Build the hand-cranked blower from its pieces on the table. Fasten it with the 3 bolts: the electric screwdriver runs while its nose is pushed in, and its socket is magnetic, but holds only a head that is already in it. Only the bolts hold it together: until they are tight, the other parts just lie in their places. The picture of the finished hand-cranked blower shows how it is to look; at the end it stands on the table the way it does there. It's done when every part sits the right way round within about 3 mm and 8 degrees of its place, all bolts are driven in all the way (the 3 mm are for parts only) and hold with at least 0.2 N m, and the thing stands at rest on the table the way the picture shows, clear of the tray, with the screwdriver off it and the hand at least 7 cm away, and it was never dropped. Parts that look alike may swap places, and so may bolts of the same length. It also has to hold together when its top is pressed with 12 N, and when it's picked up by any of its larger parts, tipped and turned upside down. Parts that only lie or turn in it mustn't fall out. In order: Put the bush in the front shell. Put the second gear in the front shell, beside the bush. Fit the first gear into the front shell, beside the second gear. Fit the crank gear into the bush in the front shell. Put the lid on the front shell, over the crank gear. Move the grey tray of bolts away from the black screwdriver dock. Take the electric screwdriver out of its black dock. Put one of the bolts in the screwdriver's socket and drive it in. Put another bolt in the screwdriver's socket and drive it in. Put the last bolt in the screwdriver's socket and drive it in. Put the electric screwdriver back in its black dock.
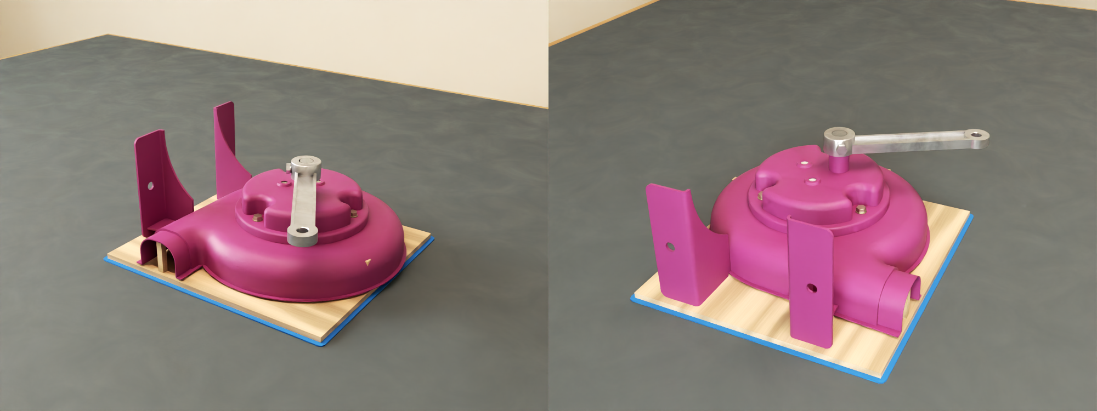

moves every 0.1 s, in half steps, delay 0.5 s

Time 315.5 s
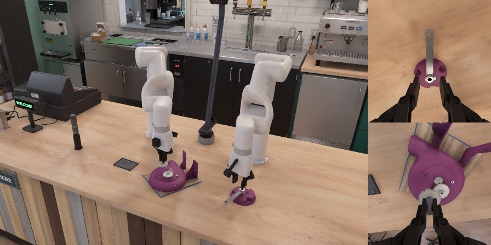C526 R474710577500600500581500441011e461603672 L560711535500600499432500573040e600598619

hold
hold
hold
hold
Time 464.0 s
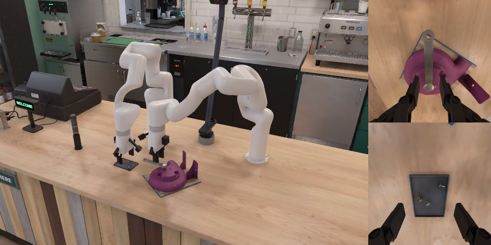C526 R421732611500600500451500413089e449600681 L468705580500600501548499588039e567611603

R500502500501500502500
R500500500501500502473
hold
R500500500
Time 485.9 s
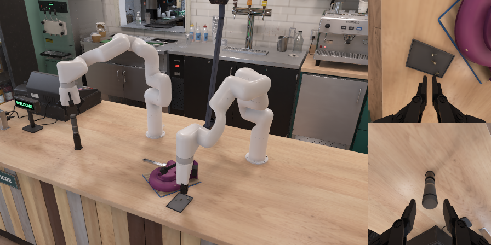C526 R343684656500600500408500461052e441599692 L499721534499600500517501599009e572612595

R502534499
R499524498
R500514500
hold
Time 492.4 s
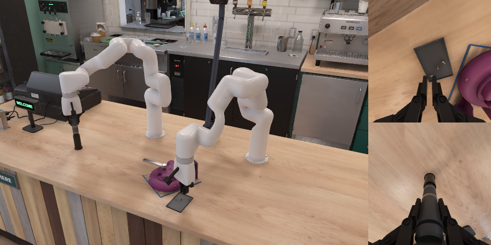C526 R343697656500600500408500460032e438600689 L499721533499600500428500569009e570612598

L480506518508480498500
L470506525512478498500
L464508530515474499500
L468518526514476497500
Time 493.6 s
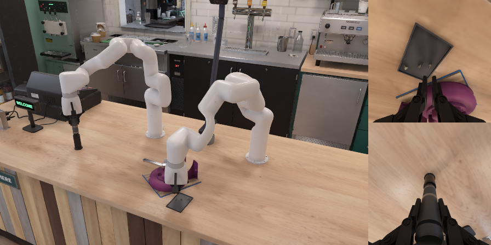C526 R343697656500600500408500460032e438600689 L490729542501599513400500504009e561619596

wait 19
L500502500500498500500
L500508500500494500500
L500514500500492500500
L500516500500490500500
L497512499500492500500
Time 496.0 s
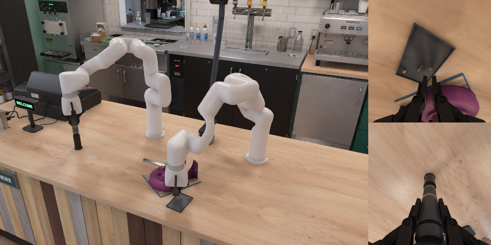C526 R343697656500600500408500460032e438600689 L490730542501599513400500504009e561619596

hold
hold
hold
hold
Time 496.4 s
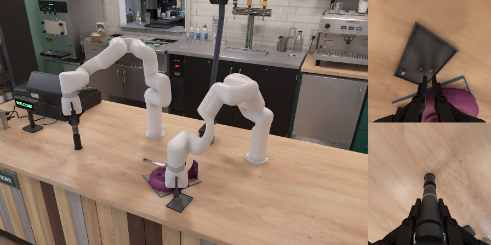C526 R343697656500600500408500460032e438600689 L490732542500599513400500498009e560620596

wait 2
L501502502
L501504502
L501506502
L500506500
L500506500
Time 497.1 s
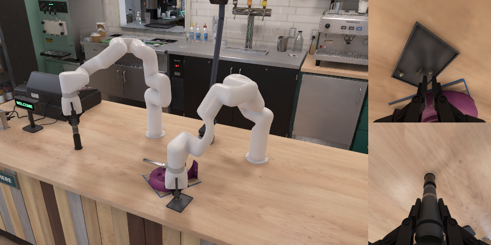C526 R343697656500600500408500460032e438600689 L490733542500599513400500497009e559620595

L499506498
L500500500
hold
hold
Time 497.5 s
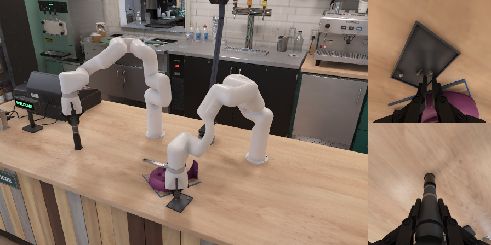C526 R343697656500600500408500460032e438600689 L490734542500599513400500497009e559620595

hold
hold
hold
hold
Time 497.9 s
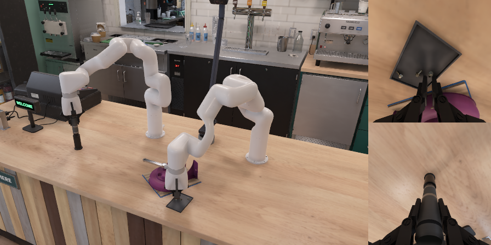C526 R343697656500600500408500460032e438600689 L490734542500599513400500497009e559620595

L500500500500500500503
L500500500500500500503
L500500500500500500503
L500502500500500500503
L498502501501500502496
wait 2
L500500500500500500505
L502502499
hold
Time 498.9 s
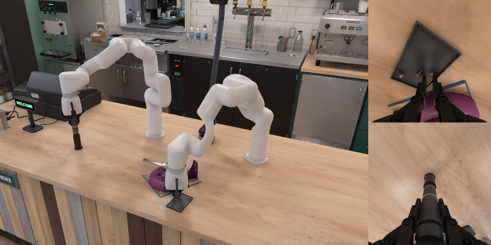C526 R343697656500600500408500460032e438600689 L490734542500599513400500497012e559620595

hold
hold
hold
hold
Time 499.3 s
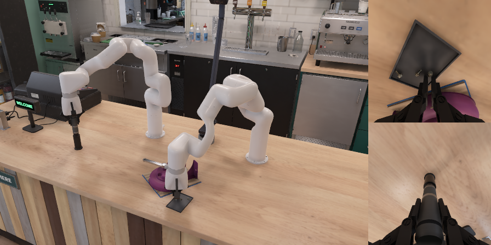C526 R343697656500600500408500460032e438600689 L490734542499599513400499497007e559620595

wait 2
L501500497
L500500491
L500502487
L501500486
L501500486
L500498484
L500500487
L499502489
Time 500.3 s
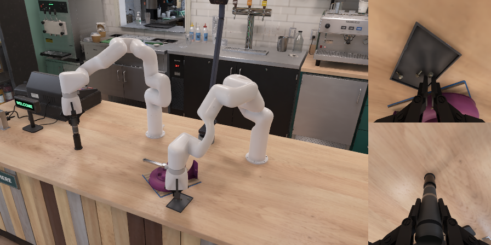C526 R343697656500600500408500460032e438600689 L490734541499599513400499497007e559621594

L500504491
L500504496
L499504498
hold
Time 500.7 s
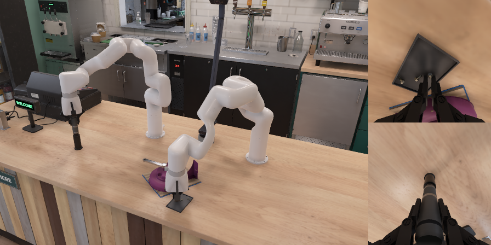C526 R343697656500600500408500460032e438600689 L490734537499599514400500497007e559622593

L500502500500500500493
hold
hold
hold
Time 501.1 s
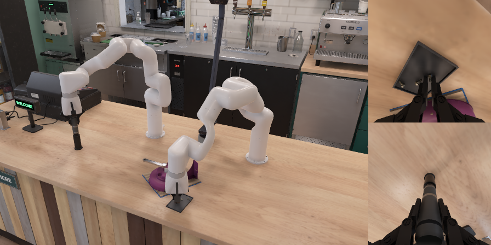C526 R343697656500600500408500460032e438600689 L490735536499599513400499497007e558623592

hold
hold
hold
hold
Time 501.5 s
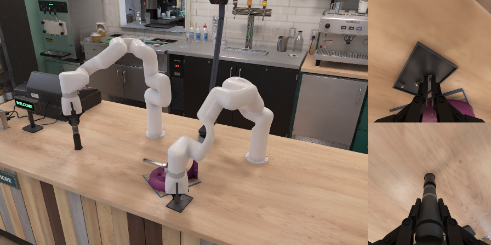C526 R343697656500600500408500460032e438600689 L490735536499599513400499497003e558623592

hold
hold
hold
hold
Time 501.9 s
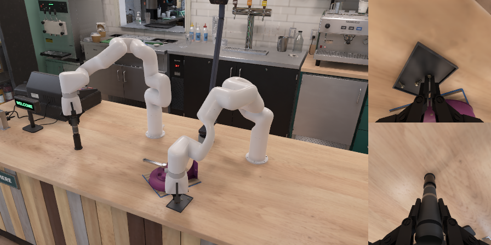C526 R343697656500600500408500460032e438600689 L490735536499599513400499497003e558623592

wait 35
R500496500 L500498500
R499478498 L503478501
R498456496 L503458501501500502500
R497434495 L500446500506498506500
R501426497 L502456508512498510500
R500424500 L504462516520498516500
R499428503 L502464521526498523500
R497428504 L507470521529496525500
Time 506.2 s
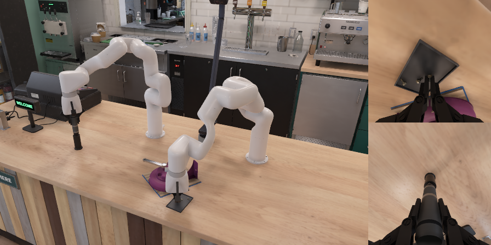C526 R343693656500600500408500460032e439600690 L491730536498599513400499497003e560621593

R501432502 L506472524530496527500
R509438495500502500500 L506474524530496527500
R522450486500504500500 L505476522530496527500
R548466472500506500500 L504480525531498529500
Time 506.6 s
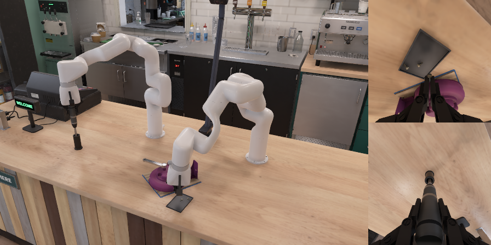C526 R343677656500600500408500460032e442599694 L491722539487596526401488494003e566617592

R569476459500510500500 L506482524531498529500
R585482448500512500500 L506482524530496527500
R593484446502514499500 L506484524530496527500
R596480442500514500500 L506486524530496527500
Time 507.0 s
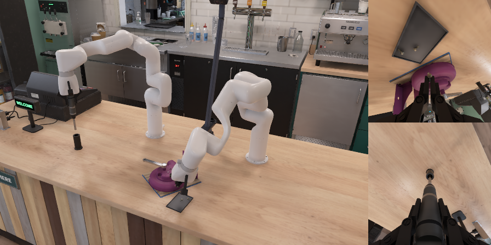C526 R345665655500600500408500461032e444599696 L492716544469584544405472487003e573615589

R597480444499514498500 L506486524530496527500
R594482447499514498500 L506486524530496527500
R598484446500512500500 L508486523531496529500
R597486444500512500500 L510490522531496529500
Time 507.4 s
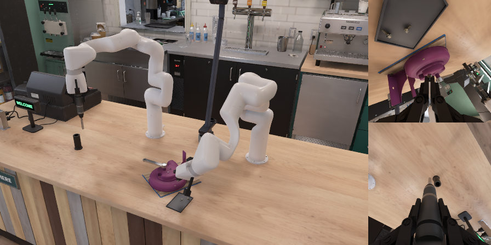C526 R363660645499600500405499470032e452598703 L494712549452565560413457477003e577616585

R594484443500514500500 L507492521528496528500
R593484446499514498500 L507492521528498528500
R595486449499512498500 L508492523530498527500
R598484446500514500500 L510496522530496527500
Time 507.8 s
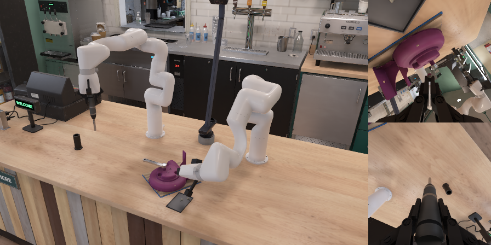C526 R384657633499600500402500480032e458599709 L495709554440540570423447464003e581619580

R593482446500514500500 L509500520530496527500
R593484446500514500500 L507502521529498525500
R593488446500514500500 L506504520527498524500
R589488446500512500500 L505502513519498519500
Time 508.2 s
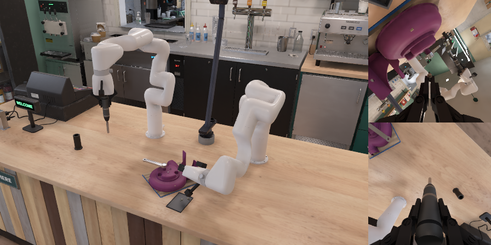C526 R404654621500600500401500490032e461599711 L497707559433511574436442450003e583624573

R588482444499512498500 L506504508512498514500
R594480443499514498500 L502502504492494520500
R593486446500514500500 L501502502476490531500
R592486444500512500500 L500500500456484546500
